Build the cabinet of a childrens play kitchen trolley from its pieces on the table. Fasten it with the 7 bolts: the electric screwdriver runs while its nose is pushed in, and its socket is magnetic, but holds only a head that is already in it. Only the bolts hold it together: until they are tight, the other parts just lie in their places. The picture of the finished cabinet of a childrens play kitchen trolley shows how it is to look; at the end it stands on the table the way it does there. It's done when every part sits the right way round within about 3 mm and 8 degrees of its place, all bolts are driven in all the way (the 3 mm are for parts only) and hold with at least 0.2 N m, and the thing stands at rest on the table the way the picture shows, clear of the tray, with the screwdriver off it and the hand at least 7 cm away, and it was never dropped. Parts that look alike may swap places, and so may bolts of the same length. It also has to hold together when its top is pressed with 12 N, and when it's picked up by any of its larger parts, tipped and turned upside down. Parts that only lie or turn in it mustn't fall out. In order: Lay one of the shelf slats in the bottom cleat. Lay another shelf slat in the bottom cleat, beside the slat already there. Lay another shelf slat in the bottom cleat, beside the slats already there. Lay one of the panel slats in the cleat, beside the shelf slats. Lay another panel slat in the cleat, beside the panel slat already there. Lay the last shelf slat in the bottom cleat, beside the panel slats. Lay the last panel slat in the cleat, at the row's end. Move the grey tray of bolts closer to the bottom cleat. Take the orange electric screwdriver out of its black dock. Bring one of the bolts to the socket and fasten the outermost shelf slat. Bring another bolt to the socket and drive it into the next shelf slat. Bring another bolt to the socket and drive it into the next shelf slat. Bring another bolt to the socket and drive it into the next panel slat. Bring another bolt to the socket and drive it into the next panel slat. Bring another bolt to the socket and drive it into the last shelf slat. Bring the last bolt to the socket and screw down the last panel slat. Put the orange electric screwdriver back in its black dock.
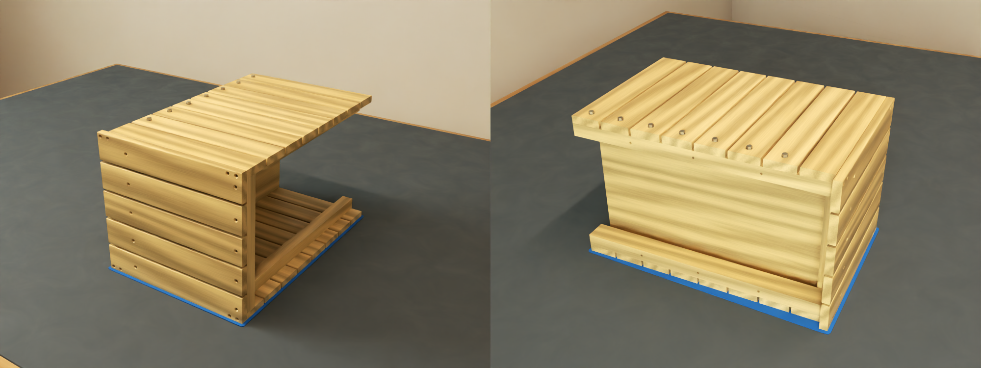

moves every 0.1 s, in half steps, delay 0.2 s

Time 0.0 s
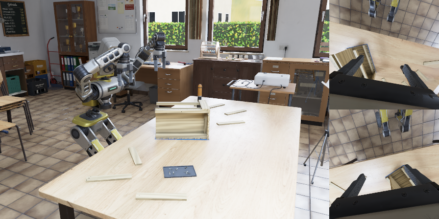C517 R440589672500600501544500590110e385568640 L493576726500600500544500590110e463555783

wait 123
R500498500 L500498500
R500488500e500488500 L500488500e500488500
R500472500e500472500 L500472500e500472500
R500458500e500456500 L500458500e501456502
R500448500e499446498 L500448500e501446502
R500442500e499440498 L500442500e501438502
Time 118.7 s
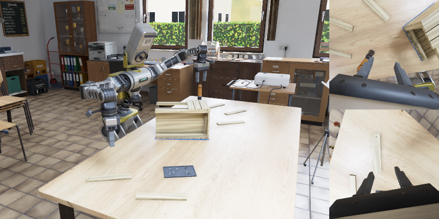C517 R438629533499600500469500595058e404583596 L564597730500600500422500437058e537558795

R454528478500510500500
R472518484498506501500
R488508492498504501500
R495502498
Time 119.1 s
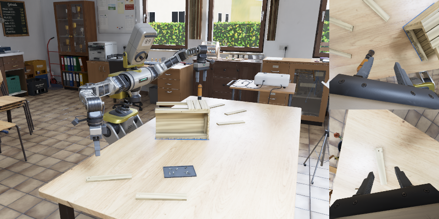C517 R426637528500600501478499598058e402585596 L564597730500600500422500437058e537558795

hold
hold
hold
hold
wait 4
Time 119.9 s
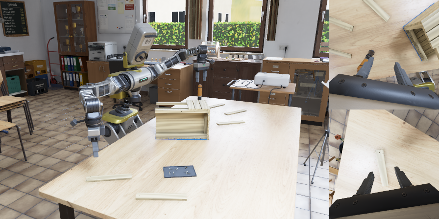C517 R425637527500600500480500598058e402586596 L564597730500600500422500437058e537558795

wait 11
R504506498
R510514498
R523528497500502500500
R533540497500504500503
R542550496500506500500e531506492
R546556496500506500493
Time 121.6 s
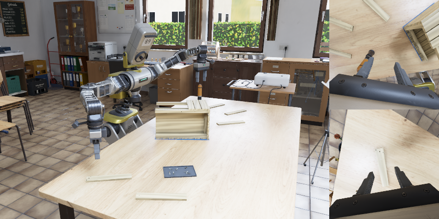C517 R427640527500600500480500598058e404585595 L564597730500600500422500437058e537558795

R549560497500506500500
R547562498500506500500
R540560498499506498500
R534552499499504498500
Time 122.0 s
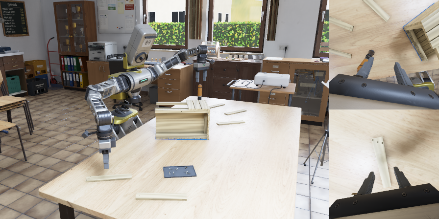C517 R437652526499600500485500599054e412586593 L564597730500600500422500437058e537559795

R523540499
R513532499500502500500
R506522498
R501512497
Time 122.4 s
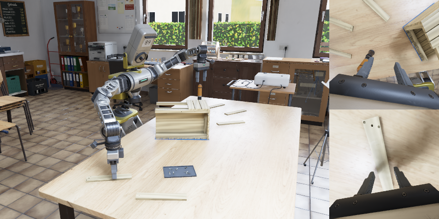C517 R444664526499600500488499599054e421590592 L564597730500600500422500437058e537559795

R500504500
hold
hold
R500500500
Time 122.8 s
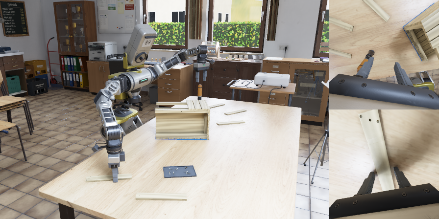C517 R445667526500600501488499599054e423592592 L564597730500600500422500437058e537559795

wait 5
R500500500500500500460
R500500500500500500460
R500500500500500500460
R500500500500500500490
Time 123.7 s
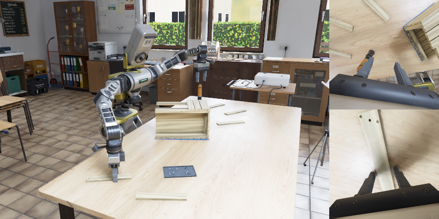C517 R445667526500600500488499599037e423592592 L564597730500600500422500437058e537559795

R500500500500500500490
R500500500500500500490
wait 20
R500498500 L499498498498500501500
R500492500 L499496492493498503500
R501484502502498499500 L498494484486496508500
R506474510504494498500 L495490478480494510500
R515464522505490496500e467488503 L495486472476492514500
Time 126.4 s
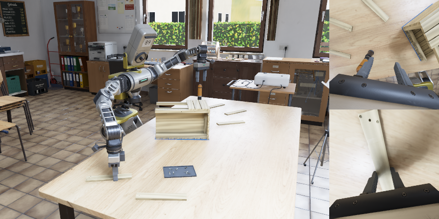C517 R445666526500600500488499599035e423591592 L564597729499600497423497437058e537559795

R523456540510482494500 L493482466470490517500e501512508
R531452554513472490500e455490506 L494482464469490519500
R540452572516464487500 L492480460467490520500
R545454583520462485500 L491480458465490521500
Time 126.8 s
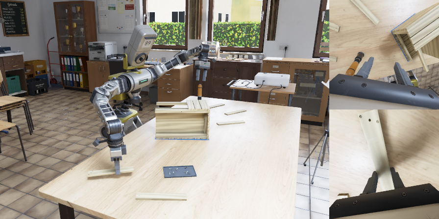C517 R448659530502600505480496598035e417588592 L562594723489597480428478434058e537562796

R548452586521460483500 L490478459465490521500
R547452587520460481500 L491478463466490523500
R547454587519462479500 L490478461467490524500e503514512
R549456588519462477500 L490476461467492524500
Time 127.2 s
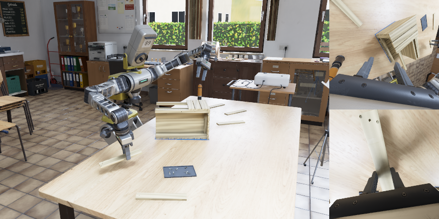C517 R457649547510598519453488587035e408588594 L561590714478587455438452438058e538566797

R549454588516462476500 L491476463469492524500
R547452587516462476500 L494476464469492524500
R546448585517464473500 L496474465467492524500
R546450585516466472500 L496474465468494526500
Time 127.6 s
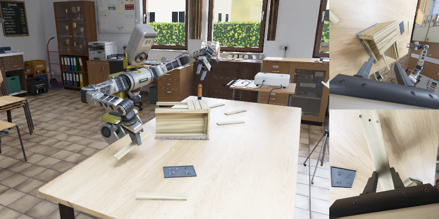C517 R467639566517592535428488569035e404588595 L558584706467568434453428449058e539569799

R547452587514466471500 L494474466468494526500
R548452586513466469500 L494474464468496526500
R549444583512468467500 L493474466469496526500
R549442582512470465500 L492474464471496525500
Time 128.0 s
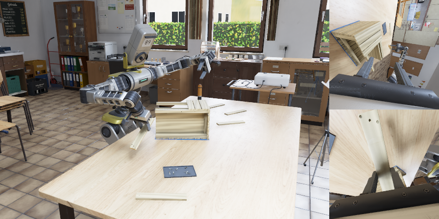C517 R477628584524584549411498546035e403588596 L557579698460543419471410467058e540575800

R548446586512470465500 L492474464471498525500
R548452586511472463500 L492476464474498521500
R549452583511472463500 L490482465479498517500
R546450581510474461500 L487488464486500512500
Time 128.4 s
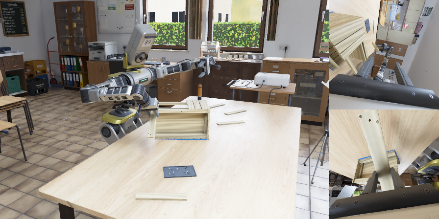C517 R487616602531572562405519525035e404587595 L556573690456516412489401487058e542581798

R545450579509476459500 L486494465490500508500
R543452579509478459500 L485496469
R542452580508480458500e520486496 L485496474496500502500
R544452581507482458500 L489496479
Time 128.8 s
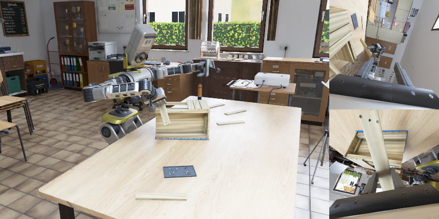C517 R498606620536558573411544508035e408585594 L553570683456501410499400499058e545585794

R546450581506484456500 L491500484
R548450580508484456500 L496502491
R546450581508486456500 L498502496
R546450581505488455500
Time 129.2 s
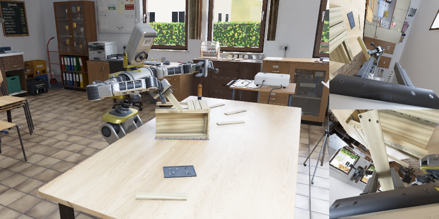C517 R507595638540542581428570499035e413583593 L551569678456500410500400501058e546585791

R545448579504490453500e549488499
R545446579504492453500 L500500500e498496501
R545446579505494455500
R542448576506496456500
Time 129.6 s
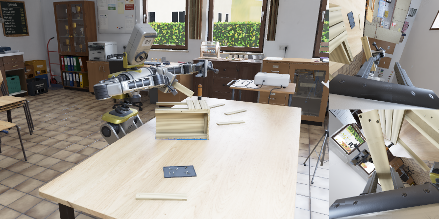C517 R517584656542524587456590496035e424581592 L550570677456500410500400500058e546585791

R539452568505498459500
R534460555504498464500
R524474538503498475500
R515486520503500486500
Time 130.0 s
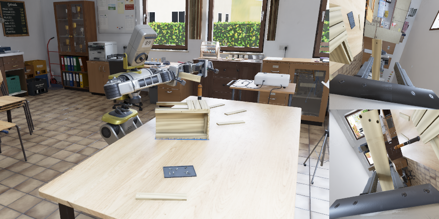C517 R526573672544508589486599498035e437581593 L550570677456500410500400500058e546584791

R508492508
hold
R500500500
hold
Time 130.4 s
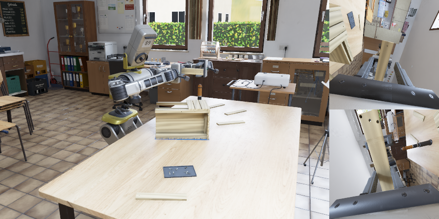C517 R530569678544500590499600500035e443583594 L550570677456500410500400500058e546584791

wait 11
L500500500501500502503
L498498494
L493498488500500500493
L488498477
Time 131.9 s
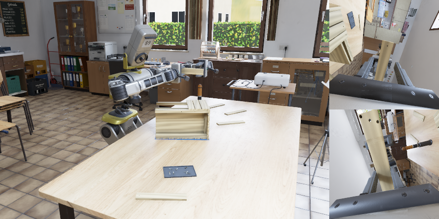C517 R530569678544500590499600500035e443583594 L550570677456500410501400500061e546584791

L483498468502500499500
L482498466
L484500472
L490502480
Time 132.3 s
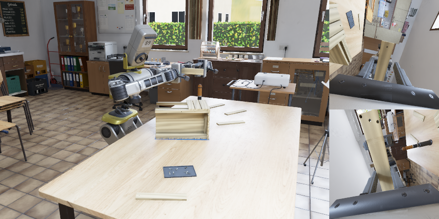C517 R530569678544500590499600500035e443583594 L548569673456500410500400500054e547583788

L495502487
L499500492
L501500497
hold
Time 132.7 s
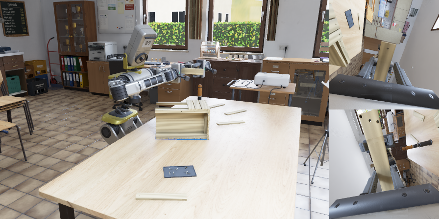C517 R530569678544500590499600500035e443583594 L546569668456500410500400499054e547583784

hold
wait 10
L500500500500500500460
L500500500500500500460
L500500500500500500460
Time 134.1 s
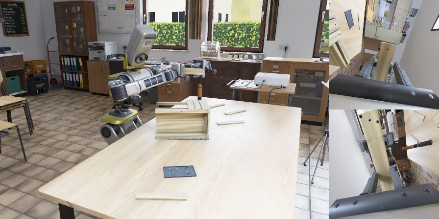C517 R530569678544500590499600500035e443583594 L546569668456500410500400499053e547583784

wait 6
R500500500500500500517
hold
hold
hold
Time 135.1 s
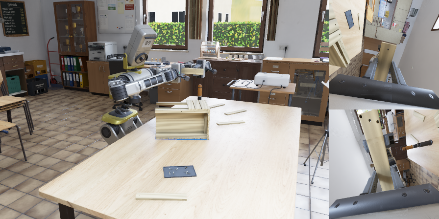C517 R530569678544500590499600500037e443583594 L546569668456501410500400499035e547583784

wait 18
R499500498500500500504 L501500502
R496500491 L502500506
R492500482 L505500513
R485500469498500501500 L508502520501502497500
